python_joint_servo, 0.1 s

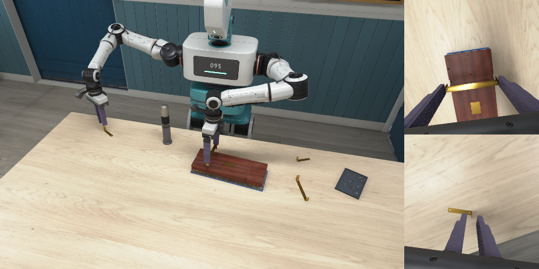R joints 53 108 -69 110 -84 73 33, 279 -545 59, 0 1 -100, -50 -86 -1, 22. L joints 103 21 -104 105 -81 78 -15, 406 44 97, 0 -1 -100, -100 10 0, 116. Torso joints 288. Base. Camera 1334 226 938, -76 -18 -62, -24 97 0
right.servo_j([0.925, 1.890, -1.208, 1.922, -1.471, 1.267, 0.580])
right.gripper.move(0.022)
left.servo_j([1.790, 0.370, -1.807, 1.825, -1.407, 1.358, -0.254])
left.gripper.move(0.116)
torso.move(0.288)
base.move(0.000, 0.000, 0.000)

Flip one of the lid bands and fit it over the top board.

right.servo_j([0.922, 1.889, -1.214, 1.923, -1.474, 1.257, 0.581])
left.servo_j([1.775, 0.360, -1.819, 1.819, -1.423, 1.351, -0.255])
left.gripper.move(0.106)
